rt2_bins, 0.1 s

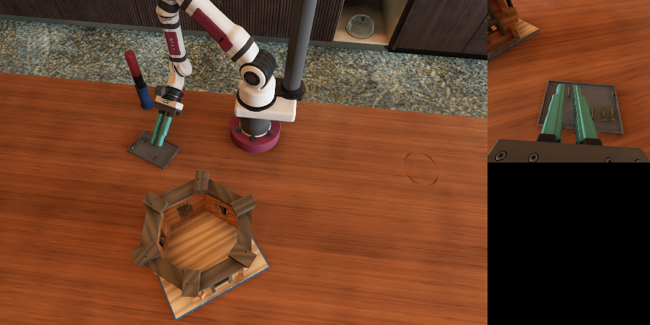R 116 -303 58, 79 -23 -57, -32 -94 -7, 12. Camera 707 46 936, -53 -6 -85, -12 99 0

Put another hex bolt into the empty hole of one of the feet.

0 128 127 127 128 127 127 216
